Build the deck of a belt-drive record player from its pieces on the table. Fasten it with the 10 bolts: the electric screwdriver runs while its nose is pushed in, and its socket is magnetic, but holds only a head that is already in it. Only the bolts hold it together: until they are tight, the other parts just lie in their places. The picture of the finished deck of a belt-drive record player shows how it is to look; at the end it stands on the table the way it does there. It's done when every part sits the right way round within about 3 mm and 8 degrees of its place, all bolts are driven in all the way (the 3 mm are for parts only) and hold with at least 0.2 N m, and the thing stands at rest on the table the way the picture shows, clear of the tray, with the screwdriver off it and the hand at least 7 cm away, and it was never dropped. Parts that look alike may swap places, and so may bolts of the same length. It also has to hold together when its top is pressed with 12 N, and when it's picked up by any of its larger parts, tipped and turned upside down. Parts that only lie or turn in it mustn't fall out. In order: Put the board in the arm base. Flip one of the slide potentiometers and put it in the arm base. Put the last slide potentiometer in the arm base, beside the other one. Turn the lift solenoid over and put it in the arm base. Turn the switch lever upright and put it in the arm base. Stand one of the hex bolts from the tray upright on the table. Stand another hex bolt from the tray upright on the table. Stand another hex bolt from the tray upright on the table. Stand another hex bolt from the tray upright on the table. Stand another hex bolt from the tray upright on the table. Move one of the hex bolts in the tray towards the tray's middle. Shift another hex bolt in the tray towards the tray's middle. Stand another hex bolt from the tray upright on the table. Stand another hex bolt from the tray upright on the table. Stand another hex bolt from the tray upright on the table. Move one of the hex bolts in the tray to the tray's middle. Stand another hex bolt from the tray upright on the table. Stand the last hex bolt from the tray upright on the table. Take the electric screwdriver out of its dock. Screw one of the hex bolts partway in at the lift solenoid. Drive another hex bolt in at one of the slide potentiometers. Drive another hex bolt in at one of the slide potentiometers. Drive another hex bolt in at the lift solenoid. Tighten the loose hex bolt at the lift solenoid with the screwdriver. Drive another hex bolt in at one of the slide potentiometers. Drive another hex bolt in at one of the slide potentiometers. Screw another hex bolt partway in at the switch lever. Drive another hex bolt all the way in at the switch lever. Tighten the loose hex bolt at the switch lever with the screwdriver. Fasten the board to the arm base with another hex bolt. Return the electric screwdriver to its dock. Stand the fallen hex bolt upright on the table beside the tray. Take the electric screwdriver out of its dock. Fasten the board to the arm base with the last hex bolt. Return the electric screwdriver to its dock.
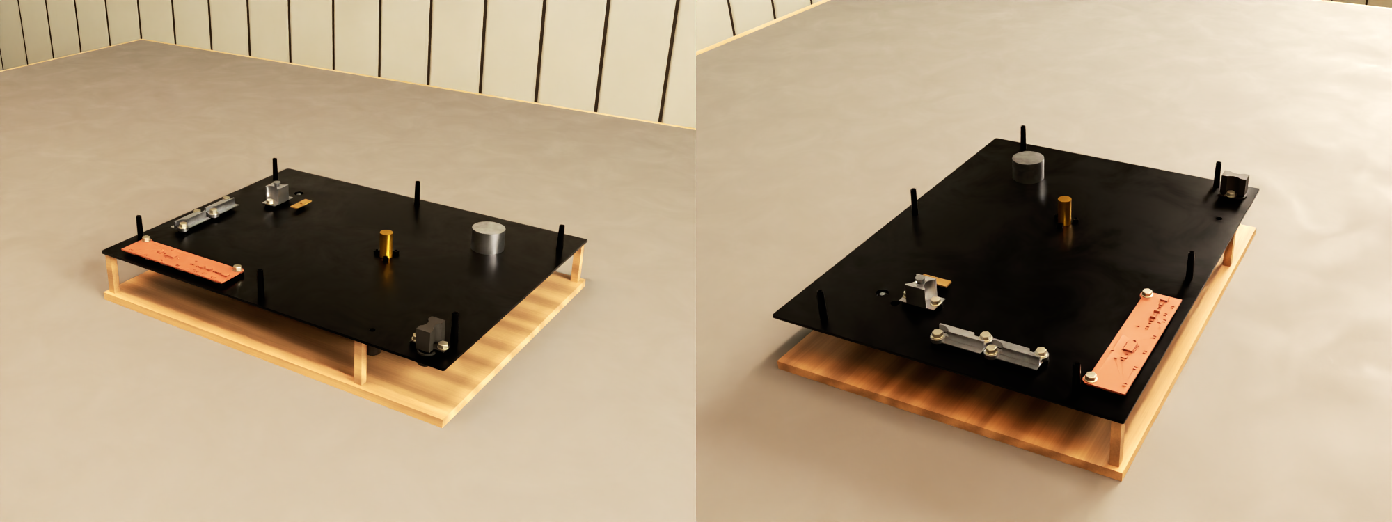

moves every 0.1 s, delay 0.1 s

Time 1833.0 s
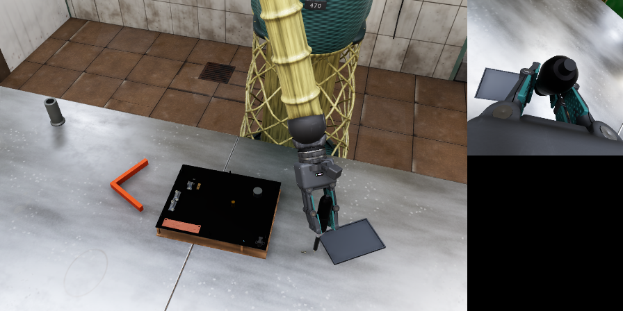C546 R554711401518576438403502476029e511558477

R500495500500496501500
R500498499500493500500
R500498499500489500500
R500497500500487500500
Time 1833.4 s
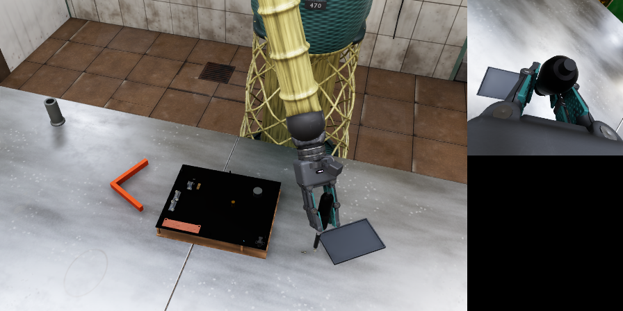C546 R554709401521576439405502470029e508557478

R500496500500487500500
R501497500500489499500
R501498500500491499500
R500499500500493500500
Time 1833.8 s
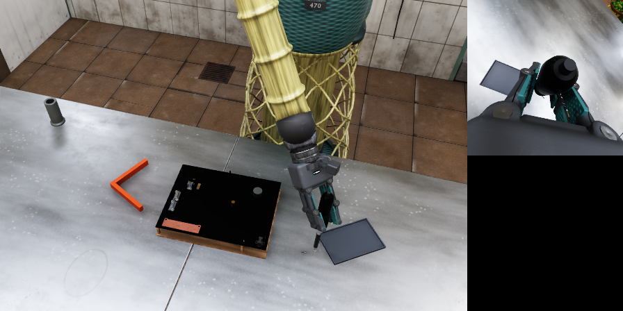C546 R555708401531576443412502453029e495560478

R500498500500495500500
hold
hold
hold
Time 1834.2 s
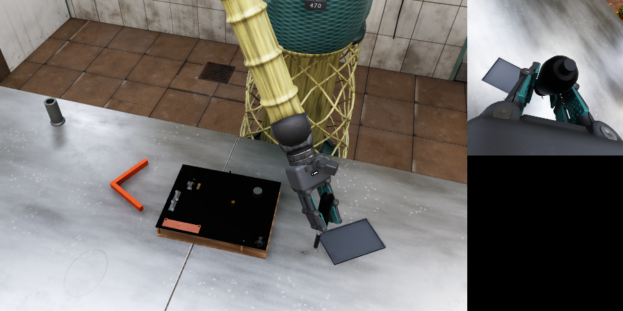C546 R555708401536576446415502447029e489561478

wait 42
R501500501
R500503502
R500505502
R499505501
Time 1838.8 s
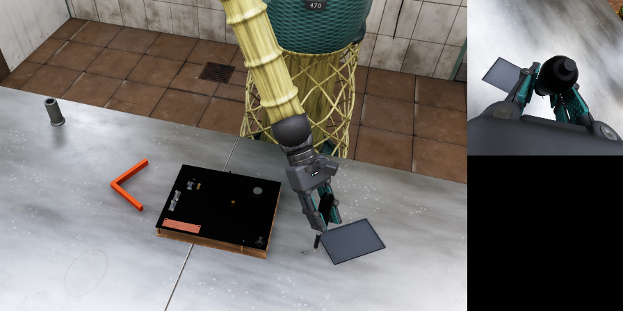C546 R555709401536576446415502447029e489562477

R500505501
R500504501
R501503500
R500501500
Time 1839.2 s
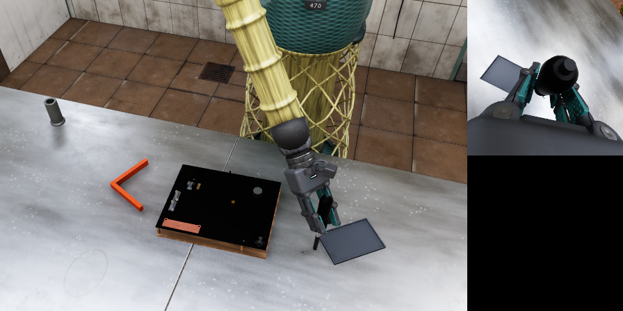C546 R555711401536576446415502447029e489564476

R500500501
hold
hold
hold
hold
hold
hold
hold
hold
hold
hold
hold
hold
hold
hold
hold
hold
hold
R500499500
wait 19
R501501500
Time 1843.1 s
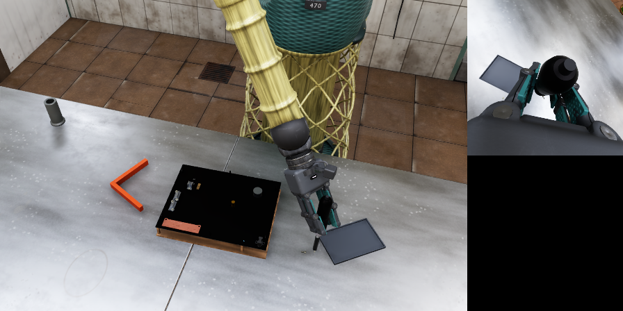C546 R555711401536576446415502447029e489564476

hold
hold
hold
hold
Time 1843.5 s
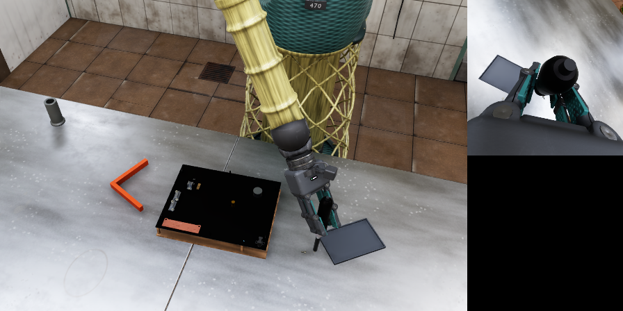C546 R555712401536576446415502447029e489565476

hold
hold
hold
hold
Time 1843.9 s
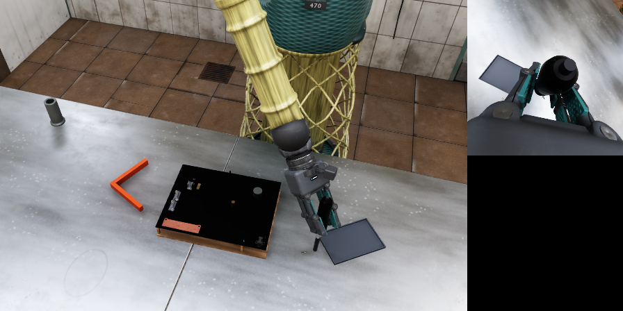C546 R555712401536576446415502447029e489565476

hold
hold
hold
hold
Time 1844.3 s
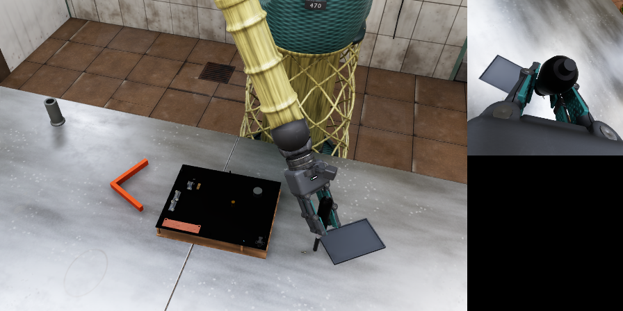C546 R555712401536576446415502447029e489565476

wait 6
R500500501
R500500501500499500500
R500500500500497500500
R500499500500495500500
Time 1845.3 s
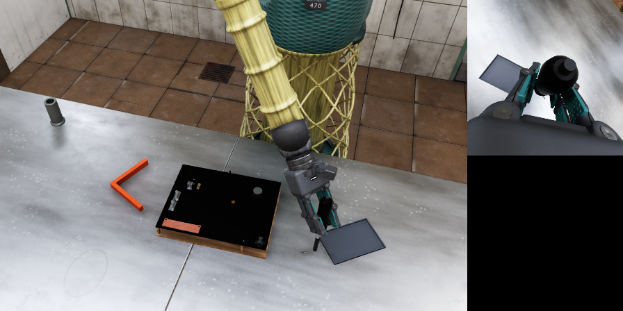C546 R555712401536576446415502447029e489565475

R500499501500493500500
R500499501500492500500
R500499501500492500500
R500499501500491500500
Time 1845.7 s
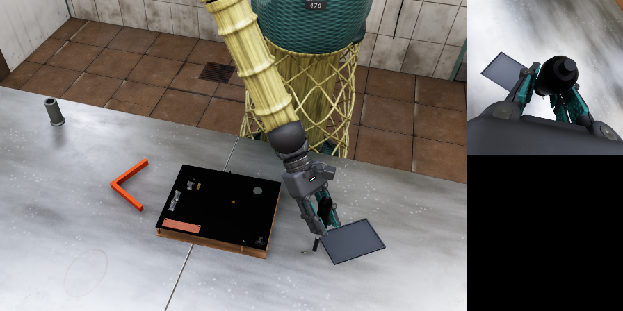C546 R555712401540576450421502439029e483568476

R500499500500490500500
R500499500500491499500
R501499501500491499500
R501499501500491500500
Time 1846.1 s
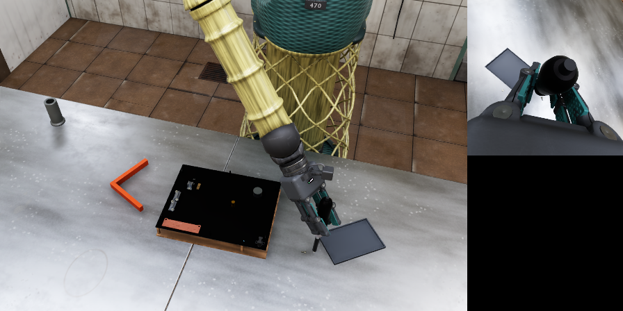C546 R555712401547576456430502429029e473573476

R501499501500490500500
R501499500500490500500
R500498500500491499500
R500499501500491499500
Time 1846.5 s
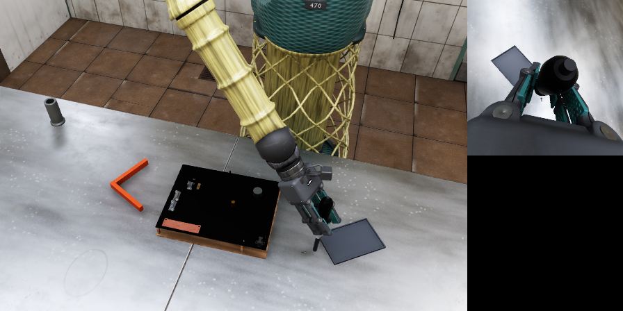C546 R555712402553577463441502420029e464579477

R500499501499492500500
R500499501499493500500
R500499501500494500500
R500499500500495500500
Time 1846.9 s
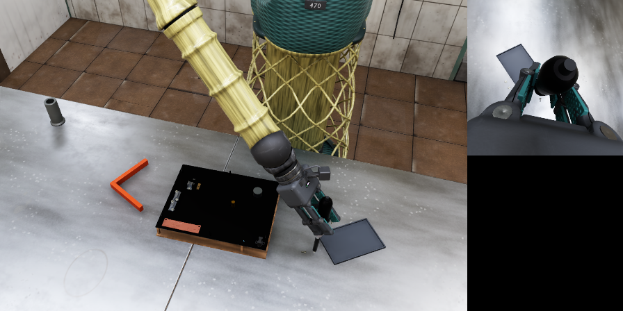C546 R555712402557576469451502413029e457585477

hold
R500499500500499500500
hold
hold
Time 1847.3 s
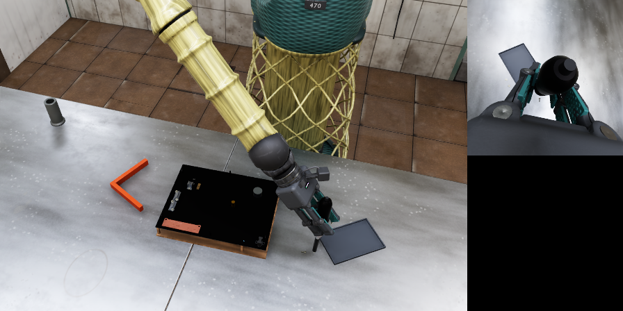C546 R555712402558576472455502411029e455588478

hold
hold
hold
hold
hold
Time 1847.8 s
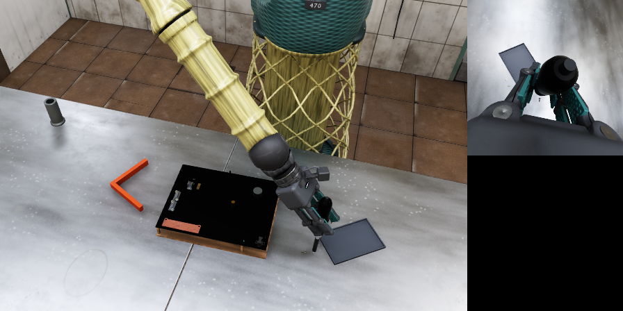C546 R555712402558576472455502411029e455588478

hold
hold
hold
hold
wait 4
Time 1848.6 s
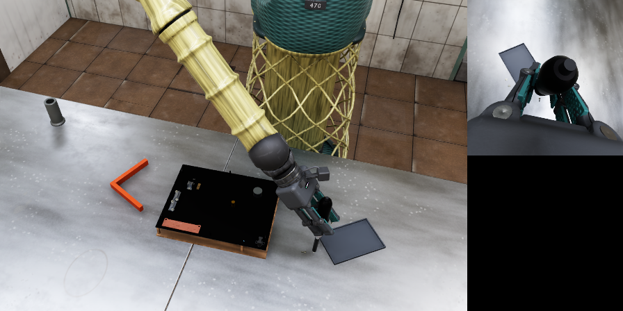C546 R555712402558576472455502411029e455588478

R501499501
R501500501
R501500501
hold
hold
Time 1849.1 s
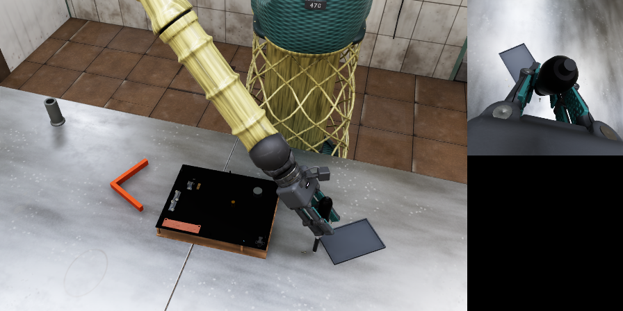C546 R555712402558576472455502411029e455588478

hold
hold
hold
hold
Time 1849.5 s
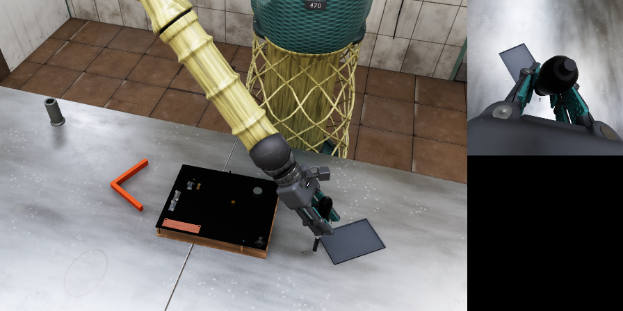C546 R555712402558576472455501411029e455587478

hold
hold
hold
hold
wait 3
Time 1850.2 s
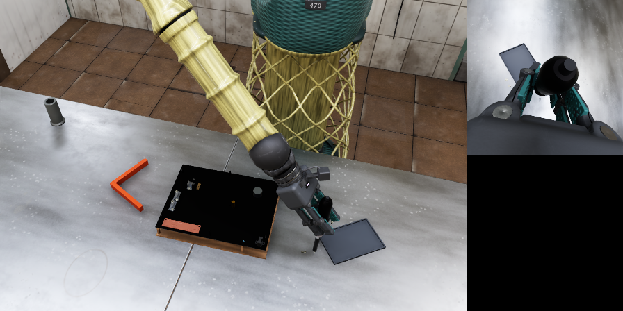C546 R555712402558576472455501411029e455587478

hold
hold
hold
hold
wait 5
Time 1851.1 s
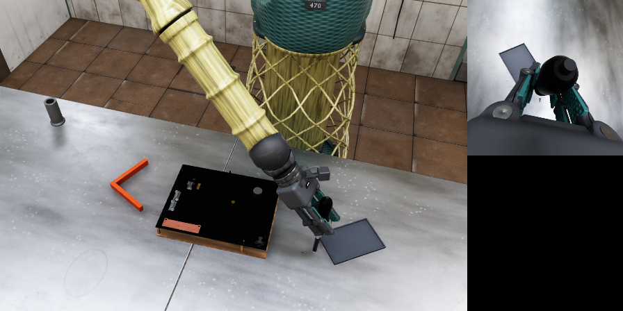C546 R555712402558576472455502411029e455587478

hold
hold
hold
hold
hold
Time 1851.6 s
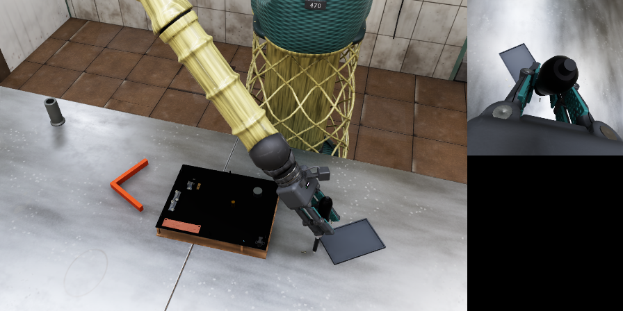C546 R555712402558576472455502411029e455588478

hold
hold
hold
R500498500
R501495501
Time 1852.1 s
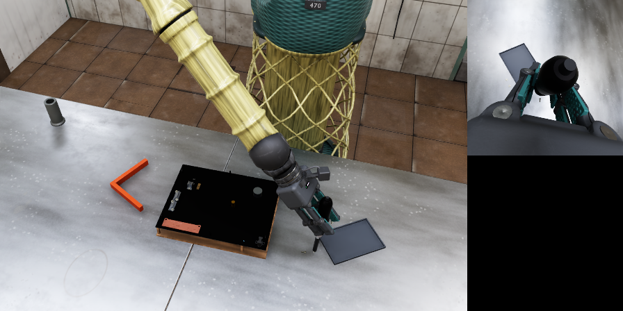C546 R555712402558576472455502411029e455588478

R501491501
R501487500
R499484500500499500500
R496480500500496500500
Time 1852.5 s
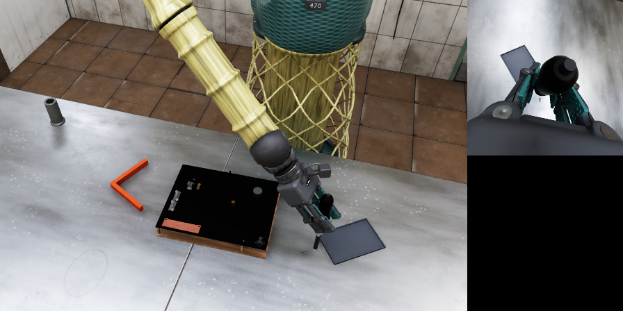C546 R556709402558576472455502411029e455585478

R492478501500492500500
R487478501500487500500
R483479501500483499500
R481482501500482499500
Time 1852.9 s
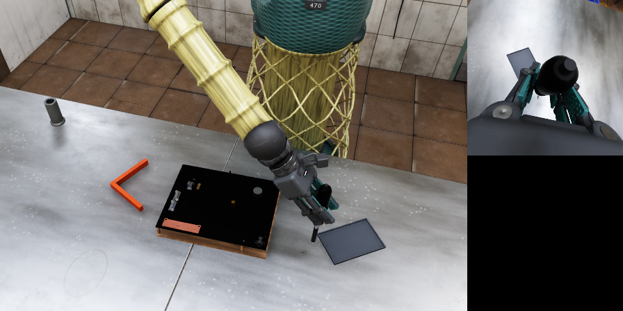C546 R552701402561577478465501406029e448585482

R480486501500481500500
R481488502500481500500
R482489502501481500500
R481491502500481500500
